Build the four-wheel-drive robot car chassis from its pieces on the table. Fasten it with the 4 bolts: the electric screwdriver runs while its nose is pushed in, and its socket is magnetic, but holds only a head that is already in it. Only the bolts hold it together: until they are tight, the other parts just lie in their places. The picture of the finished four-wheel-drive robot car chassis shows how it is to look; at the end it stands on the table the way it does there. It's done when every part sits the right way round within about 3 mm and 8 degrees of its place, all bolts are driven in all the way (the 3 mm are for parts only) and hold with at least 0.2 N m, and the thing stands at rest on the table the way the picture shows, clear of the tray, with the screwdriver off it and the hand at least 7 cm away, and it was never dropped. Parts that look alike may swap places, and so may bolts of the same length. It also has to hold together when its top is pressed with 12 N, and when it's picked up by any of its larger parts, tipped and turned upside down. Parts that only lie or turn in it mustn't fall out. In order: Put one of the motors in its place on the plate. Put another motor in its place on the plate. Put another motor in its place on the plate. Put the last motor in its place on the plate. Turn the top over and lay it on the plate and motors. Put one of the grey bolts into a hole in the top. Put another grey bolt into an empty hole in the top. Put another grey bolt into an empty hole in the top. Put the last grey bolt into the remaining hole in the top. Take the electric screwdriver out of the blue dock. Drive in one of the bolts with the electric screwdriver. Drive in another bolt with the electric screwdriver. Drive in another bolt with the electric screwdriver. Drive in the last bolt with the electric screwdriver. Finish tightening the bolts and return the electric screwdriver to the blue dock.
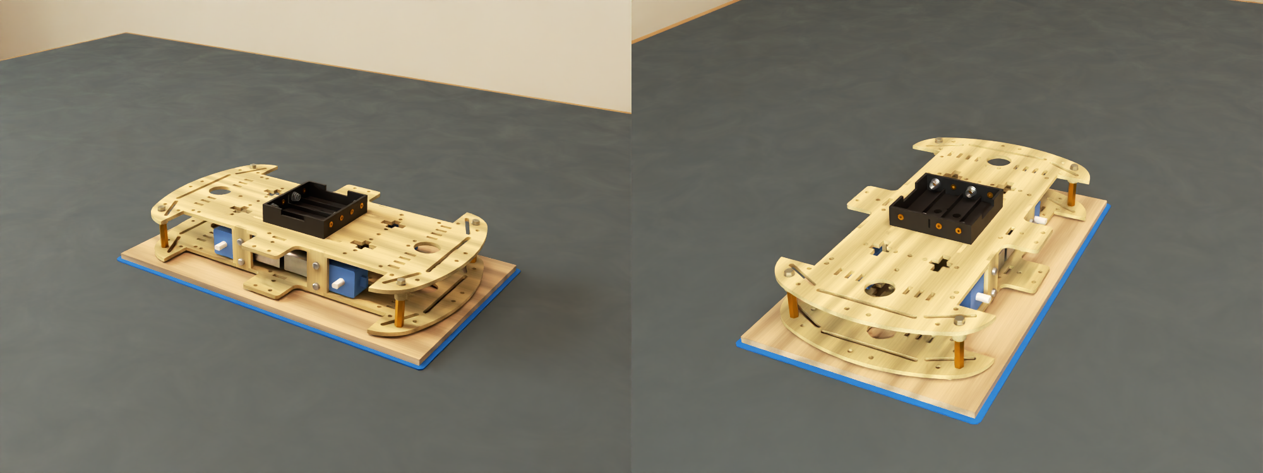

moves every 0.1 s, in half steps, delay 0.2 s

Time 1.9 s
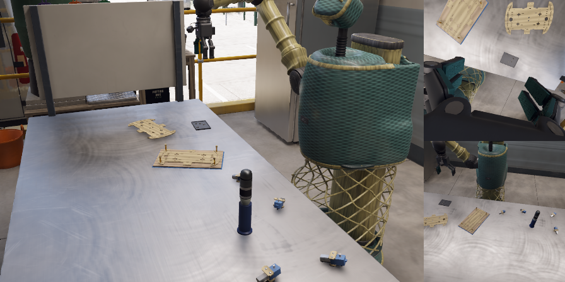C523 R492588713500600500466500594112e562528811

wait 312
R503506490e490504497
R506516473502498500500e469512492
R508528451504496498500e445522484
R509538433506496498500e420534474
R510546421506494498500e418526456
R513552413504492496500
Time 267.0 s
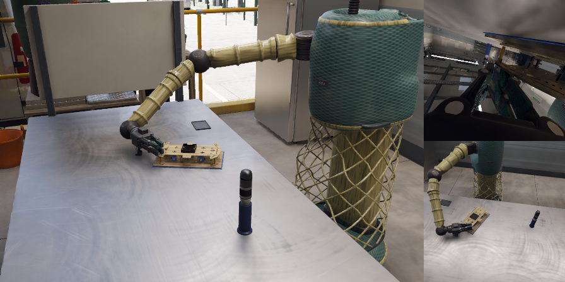C523 R445665633564505423577500564014e486600745

R506454496500498504500
R514436479501490514500
R523426458502478526500
R531426435501468536500
R534430421502462544540
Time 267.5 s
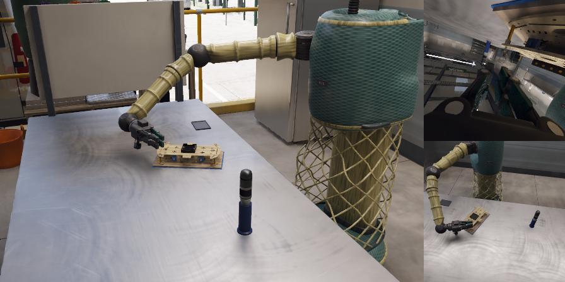C523 R447655630567510427573505568014e485593746

R537436417502460550540
R537438417500460550539
R538446423500460548500e521436408
R536452429500462546500
R531462441499468540500
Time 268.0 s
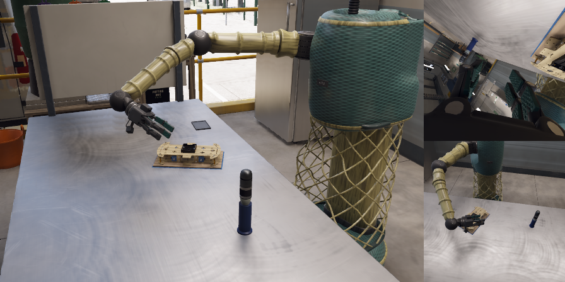C523 R456637610578541453538528588061e487574723

R526468452501474532500
R519476462500482524500
R514484473499486518500
R507492487
R504498496500498504500
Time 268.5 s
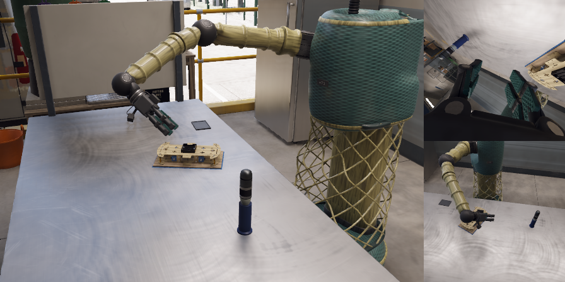C523 R463629596571565472505536593060e492561705

hold
hold
hold
R504500496 B500500506
R514500477500496500500 B500500520
R535500443500492500500 B500500537
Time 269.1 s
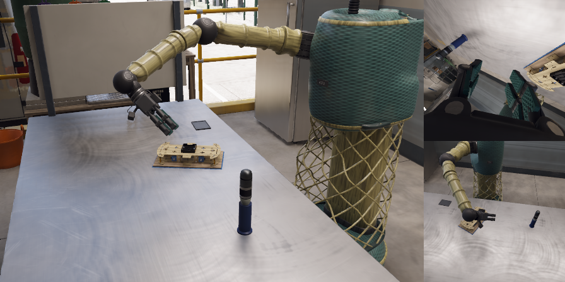C523 R463628595569567473502536593060e493559703

R555502415502488500500 B500500550
R563500417502488500500e538526419 B500500558
R553498441500490500500 B500500559
R526498476 B500500552
R491498511498502500500 B500500539
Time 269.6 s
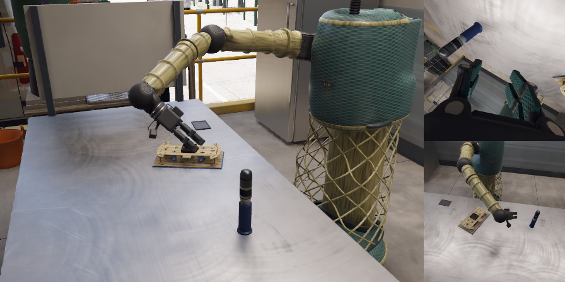C523 R493628554574567489482535592060e503563665

R455500542500508500500 B500500521
R427498564500512500500
R423498568498514500500
R446498553498510500500
R474500528
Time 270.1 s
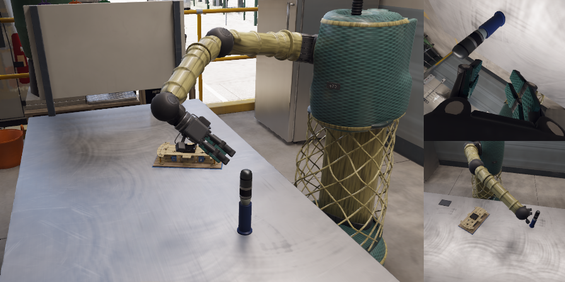C523 R508629540574567496473535590060e506561651

R489498511502502500500
hold
R496498504
hold
hold
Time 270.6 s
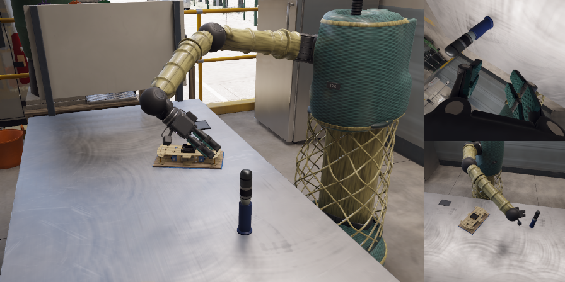C523 R499628547574567492478535591060e501559659

R504500498e498508502
R500498500e500500500
R505494494498494506500
R518484480495486516500
R537478463492478527500
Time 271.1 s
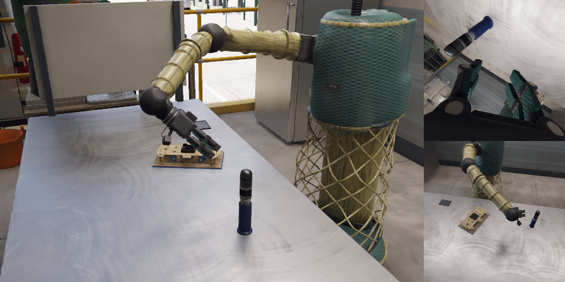C523 R499628548574567492478535591060e501559660

R546468450489470537500
R549464442487464543500
R551464436488462545500
R553468432488462547500
R555474431486462549500e580448447
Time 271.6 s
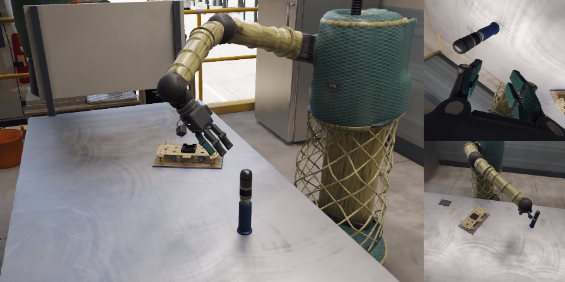C523 R508622538555584501449533580060e512548649

R555478437486462547500
R550480444488464545500
R540492451491470539500
R533510461492478529500
R518526476495486516500
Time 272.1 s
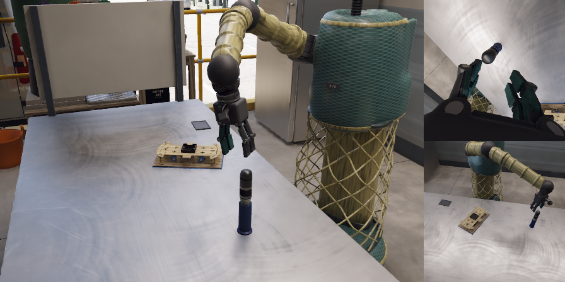C523 R521615520515599503416511553060e533535635

R503530492
R498522500498500502500
R500510502
hold
hold
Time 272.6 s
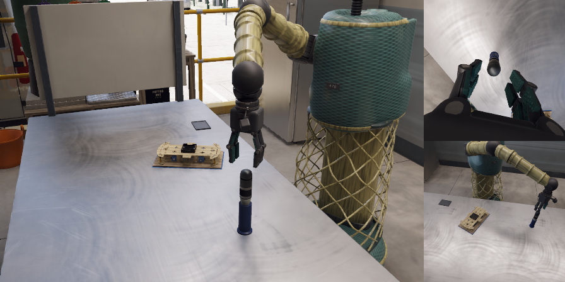C523 R526620515500600500410500543060e540534631

hold
hold
hold
hold
hold
hold
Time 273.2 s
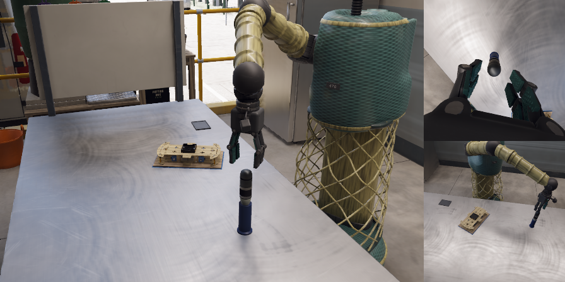C523 R526620515500600500410500543060e540533631

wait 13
R500504500
R500518500
R502536502e490518497
R502556502
R500564502
R502564500
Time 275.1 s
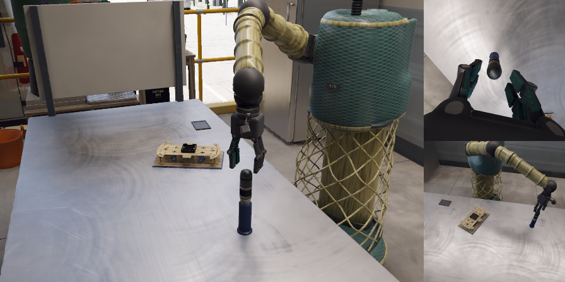C523 R526626515500600500410500543060e539535630

R502558500
R502552500
R502546500
R500534500
R500522500
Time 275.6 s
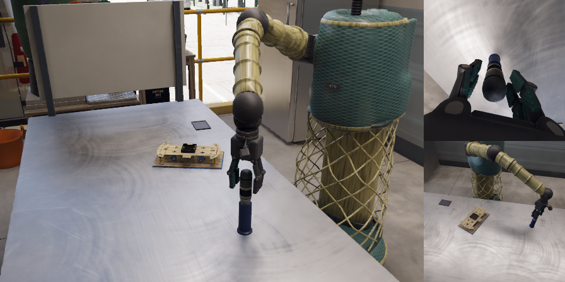C523 R526642515500600500410500543060e538543628

R500512502
hold
R500500502
R500500500500500500460
R500500500500500500460
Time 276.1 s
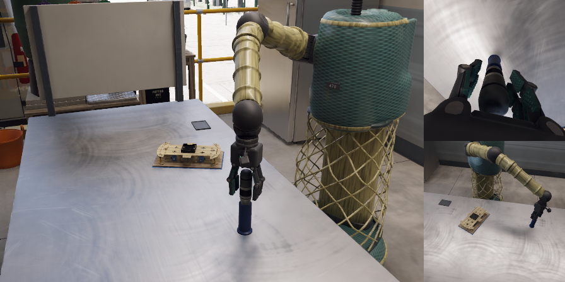C523 R526646515500600500410500543060e538546627

R500500500500500500460
R500500500500500500490
R500500502500500500490e492504503
R500500500500500500490
hold
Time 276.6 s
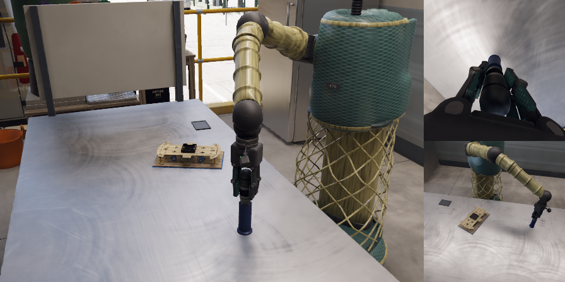C523 R526646515500600500410500543035e538546627

hold
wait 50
R500486502
R500464502
R500434500
R502412500
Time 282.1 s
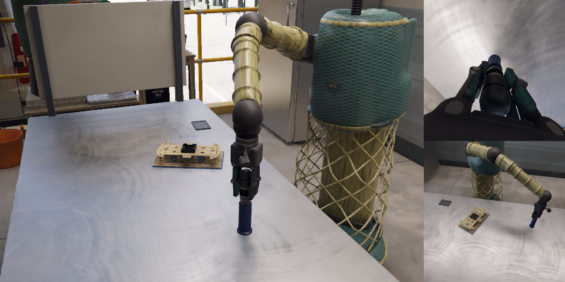C523 R526646515500600500410500543035e537546627

R502400500
R502398502e505454518
R499402514
R493408533
R487432559
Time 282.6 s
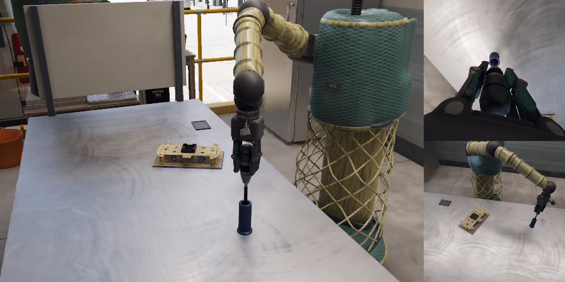C523 R526624515500600500410500543035e539534631

R481464586e460434577
R478488602
R477494608
R479494608502500500500e459448588
R481498606
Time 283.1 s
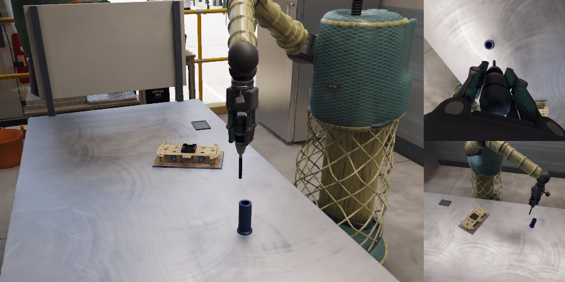C523 R522610533500600499410500543035e532516648

R478502604
R476504604e467466583
R476506602
R476508600502500500500
R476512598e474480578
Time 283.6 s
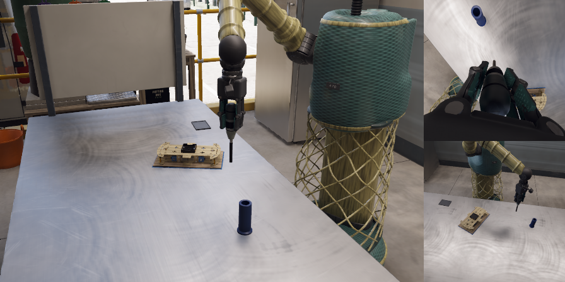C523 R516610561499600499410500543035e522504672

R478514600
R478516602e476486580
R480516602
R482516602502500502500e480492580
R482518604
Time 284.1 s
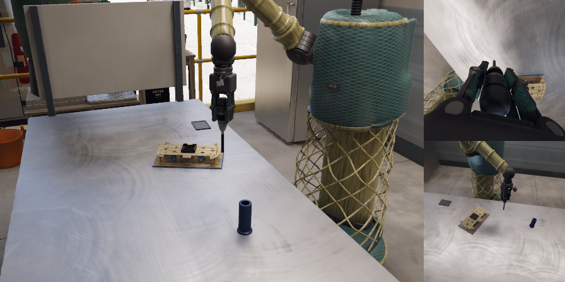C523 R510614588499600500410500543035e515498694

R484520600
R485522591
R488524575
R489524561e486508545
R491522543
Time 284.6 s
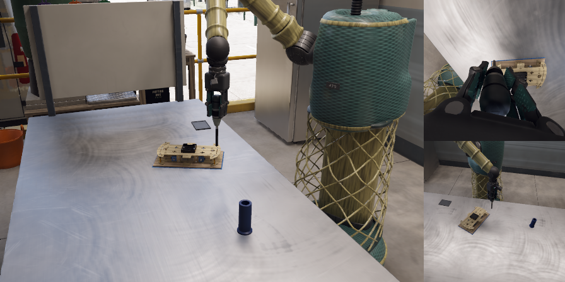C523 R505620615499600500410499543035e511496715

R494518527
R499510512
hold
hold
R500496500
